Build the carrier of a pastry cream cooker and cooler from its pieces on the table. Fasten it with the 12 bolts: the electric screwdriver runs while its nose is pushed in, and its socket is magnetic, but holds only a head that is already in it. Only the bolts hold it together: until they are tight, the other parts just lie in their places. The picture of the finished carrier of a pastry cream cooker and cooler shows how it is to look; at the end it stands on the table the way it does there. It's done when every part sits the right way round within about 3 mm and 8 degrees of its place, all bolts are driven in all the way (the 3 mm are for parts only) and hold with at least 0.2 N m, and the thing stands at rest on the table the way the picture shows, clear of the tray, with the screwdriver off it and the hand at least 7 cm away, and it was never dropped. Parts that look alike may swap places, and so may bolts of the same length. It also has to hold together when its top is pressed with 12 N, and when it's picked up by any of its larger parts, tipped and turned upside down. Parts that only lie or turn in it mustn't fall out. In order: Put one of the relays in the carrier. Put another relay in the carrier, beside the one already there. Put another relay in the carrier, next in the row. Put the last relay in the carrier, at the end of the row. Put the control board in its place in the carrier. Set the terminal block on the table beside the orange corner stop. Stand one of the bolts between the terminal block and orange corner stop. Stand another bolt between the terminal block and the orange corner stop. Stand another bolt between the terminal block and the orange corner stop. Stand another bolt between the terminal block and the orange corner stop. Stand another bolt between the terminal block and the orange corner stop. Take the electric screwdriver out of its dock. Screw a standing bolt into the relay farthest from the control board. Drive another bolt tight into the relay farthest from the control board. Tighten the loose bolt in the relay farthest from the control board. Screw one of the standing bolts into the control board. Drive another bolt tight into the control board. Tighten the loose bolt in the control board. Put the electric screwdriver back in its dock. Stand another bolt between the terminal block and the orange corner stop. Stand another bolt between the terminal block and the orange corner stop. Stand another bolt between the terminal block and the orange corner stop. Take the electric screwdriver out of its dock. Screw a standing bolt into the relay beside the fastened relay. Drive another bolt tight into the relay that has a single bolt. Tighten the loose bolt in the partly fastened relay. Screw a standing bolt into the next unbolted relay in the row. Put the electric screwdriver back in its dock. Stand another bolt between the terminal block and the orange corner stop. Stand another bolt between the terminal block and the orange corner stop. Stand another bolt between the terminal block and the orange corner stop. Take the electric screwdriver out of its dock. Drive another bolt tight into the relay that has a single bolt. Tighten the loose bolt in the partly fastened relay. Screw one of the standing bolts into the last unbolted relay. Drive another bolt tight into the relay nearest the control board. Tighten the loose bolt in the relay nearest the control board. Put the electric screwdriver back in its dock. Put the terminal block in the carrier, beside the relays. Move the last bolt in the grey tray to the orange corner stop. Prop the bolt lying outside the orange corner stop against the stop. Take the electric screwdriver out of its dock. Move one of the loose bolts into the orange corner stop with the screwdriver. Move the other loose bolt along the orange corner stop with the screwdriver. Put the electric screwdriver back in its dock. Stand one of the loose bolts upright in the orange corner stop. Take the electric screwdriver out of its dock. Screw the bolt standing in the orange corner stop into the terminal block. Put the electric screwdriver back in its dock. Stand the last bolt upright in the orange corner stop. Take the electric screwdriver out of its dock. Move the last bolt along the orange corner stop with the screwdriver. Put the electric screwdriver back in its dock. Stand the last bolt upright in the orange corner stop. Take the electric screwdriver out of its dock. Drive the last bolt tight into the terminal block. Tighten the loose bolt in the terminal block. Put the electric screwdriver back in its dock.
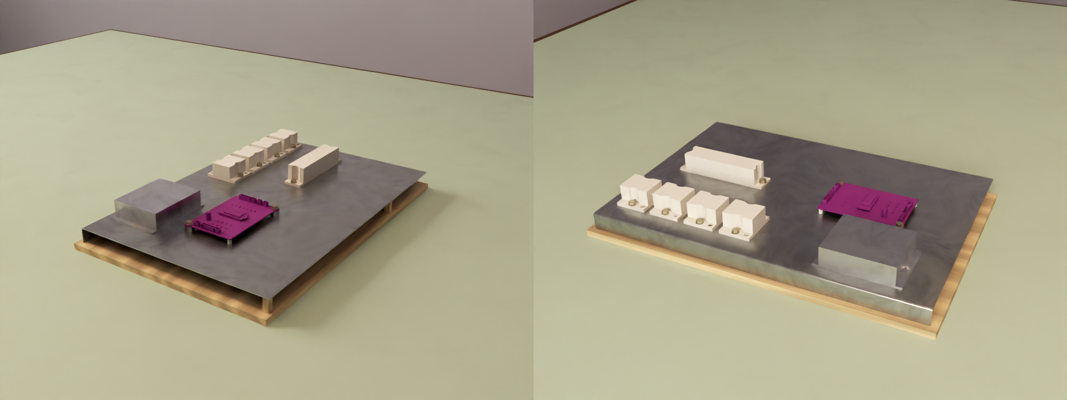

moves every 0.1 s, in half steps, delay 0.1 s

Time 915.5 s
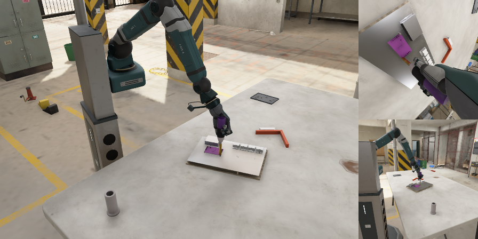C527 R543659517514554417565559549000t571593577i522545583m505540572e483536572

R497508498
hold
hold
hold
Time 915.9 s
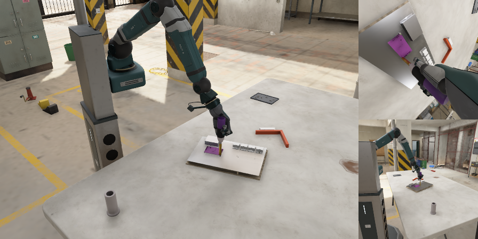C527 R543659517514554417565559549000t571593577i522545583m505540572e483536572

hold
hold
hold
hold
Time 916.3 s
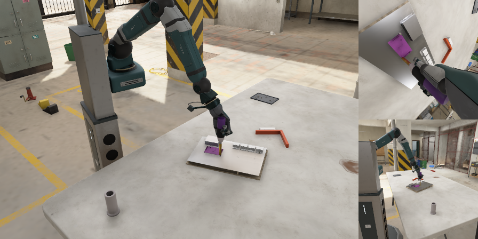C527 R543659517514554417565559549000t571593577i522545583m505540572e483536572

hold
Ri500498493
hold
hold
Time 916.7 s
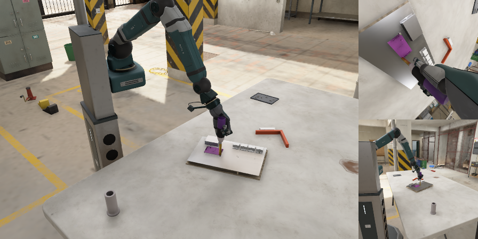C527 R543659517514554417565559549000t571593578i522545583m505540572e484536572

hold
hold
hold
hold
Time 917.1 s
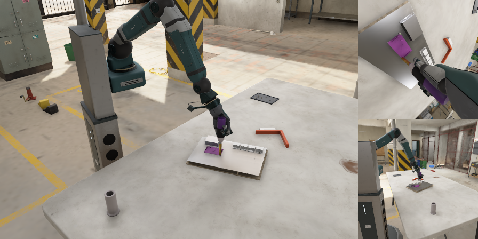C527 R543659517514554417565558549000t571593578i522545583m505540572e484536572

hold
hold
hold
hold
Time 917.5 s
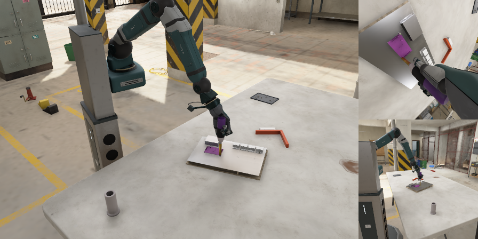C527 R543659517514554417565558549000t571593578i522545583m505540572e484536572

hold
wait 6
R497500501
R500492504
R500486504
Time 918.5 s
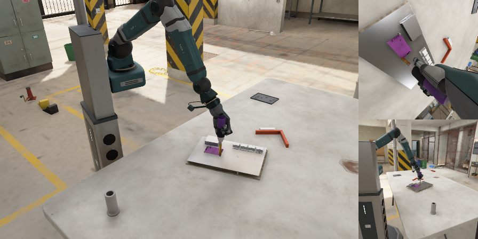C527 R543658517514554417565558549000t571593578i522545583m505540572e483536572

R501478503
R500472504
R501474503
R502478501
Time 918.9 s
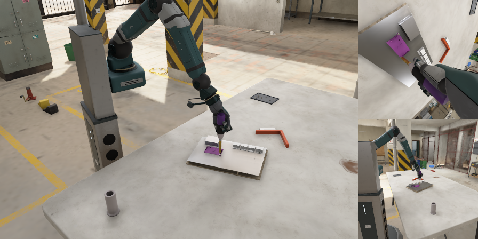C527 R543653517514554417565558549000t571593578i522545583m505540572e481532574

R502484501
R499490502
R502494501
R502496501
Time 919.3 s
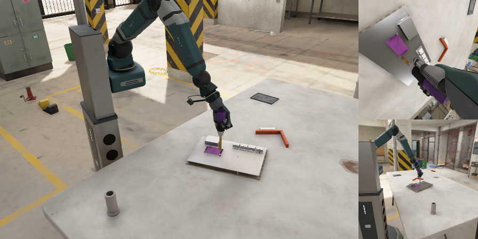C527 R543651517514554417565558549000t571593578i522545583m505540572e480530575

hold
hold
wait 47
R499500506
R486502522500498500500
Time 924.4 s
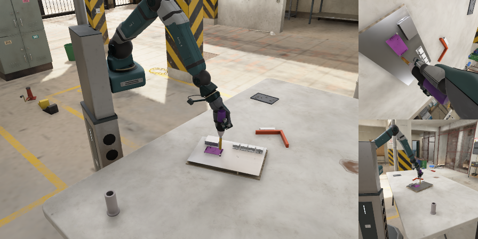C527 R543651517514554417565558549000t571593578i522545583m505540572e480530575

R476504539
R465506556501496498500
R460508565501496498500
R461506558501496498500
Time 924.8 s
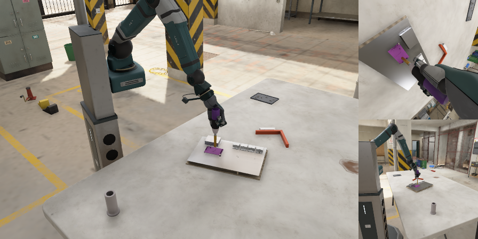C527 R537652526517553417564558550000t571593578i522545583m505540572e479528577

R468508548502496501500
R481514531
R490518515
R497512505
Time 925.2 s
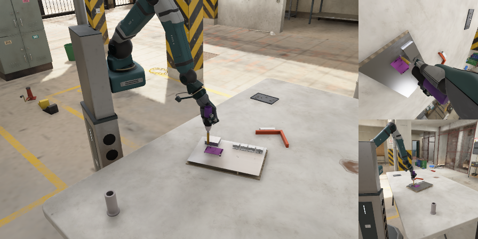C527 R531656535519554418563558552000t571593578i522545583m505540572e479526580

hold
hold
hold
hold
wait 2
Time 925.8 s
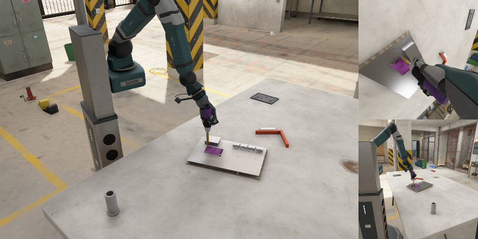C527 R531656535519554418563558552000t571593578i522545583m505540572e479527579

R501498503500500500500
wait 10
R502500501
R502502501
hold
R501500503
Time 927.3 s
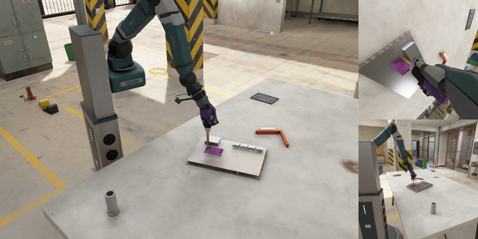C527 R531656535519554418563558552000t571593578i522545583m505540572e479527579

hold
R501500503
R501502503
R502504501
R502504501
R500504500
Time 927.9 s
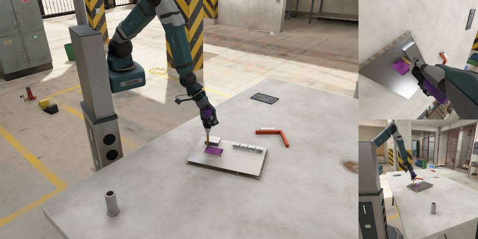C527 R531657534519554418563558552000t571593578i522545583m505540572e480527579

R500506500
R500508500
R498510499
R498508499
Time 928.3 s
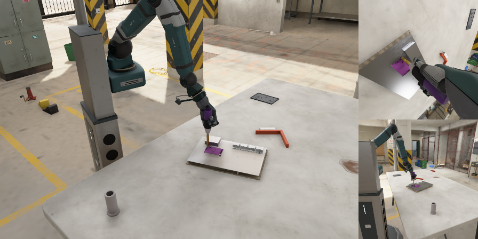C527 R532658535518554418563558552000t571593578i522544583m505540572e480528579

hold
hold
hold
hold
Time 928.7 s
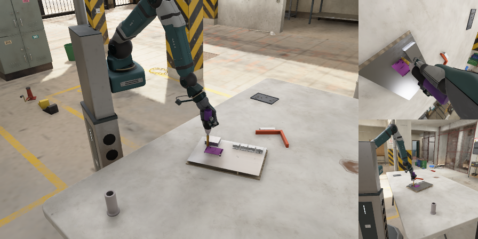C527 R532658535518554418563558552000t571593578i522544583m505540572e481528579

hold
hold
hold
hold
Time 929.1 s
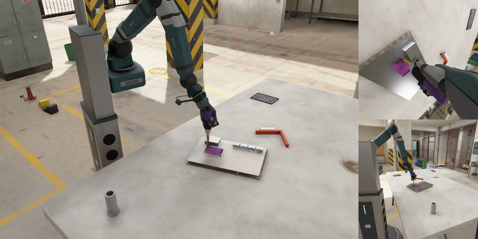C527 R532658535518554418563558552000t571593578i522544583m505540572e481528579

hold
hold
hold
hold
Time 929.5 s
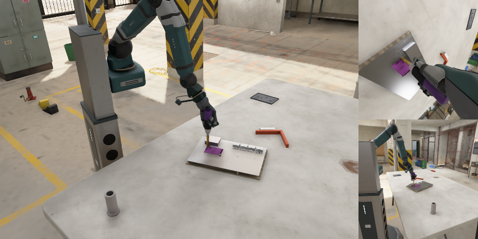C527 R532658535518554418563558552000t571593578i522544583m505540572e481528579

hold
hold
hold
hold
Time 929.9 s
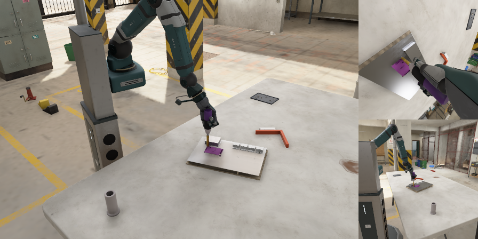C527 R532658535518554418563558552000t571593578i522544583m505540572e481528579

hold
R498506499
R498510499
R498510499
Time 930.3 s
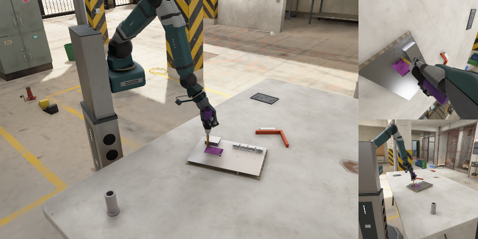C527 R531659535518554418563558552000t571593578i522544583m505540572e481528578

hold
hold
hold
hold
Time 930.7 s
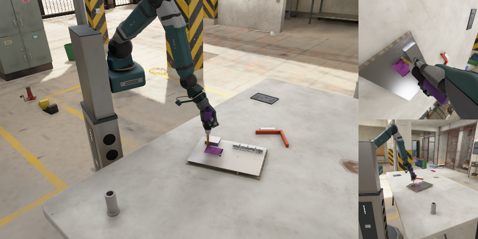C527 R532659535518554418563558552000t571593578i522544583m505540572e481529578

hold
hold
hold
hold
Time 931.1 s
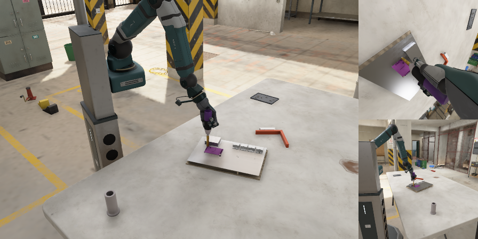C527 R532659535518554418563558552000t572592578i522544583m505540572e481529578

hold
hold
hold
hold
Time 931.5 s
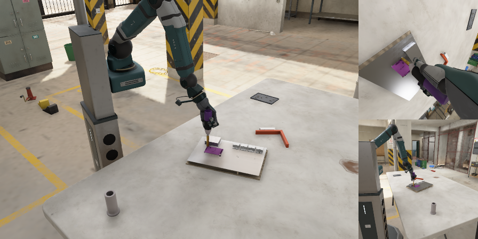C527 R532659535518554418563558552000t571592578i522544583m505540572e481529578

hold
hold
hold
hold
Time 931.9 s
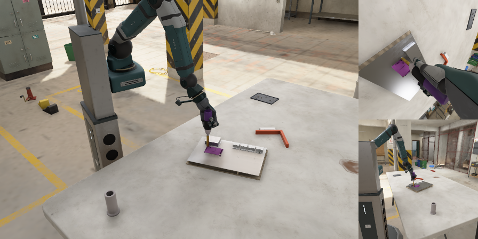C527 R532659535518554418563558552000t571592578i522544583m505540572e481529578

hold
hold
hold
hold
